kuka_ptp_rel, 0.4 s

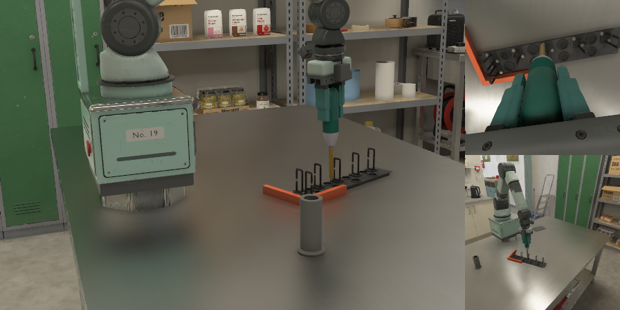R joints 15 34 7 119 -6 26 63, 420 -96 170, 4 2 -100, 92 38 4, 36. Camera -203 -1332 449, 29 92 -26, 95 -31 -3

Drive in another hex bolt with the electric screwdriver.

PTP_REL {A1 -0.17, A2 0.43, A3 -0.11, A4 0.05, A5 -0.03, A6 -0.48, A7 0.09}
GRIP(26.0)
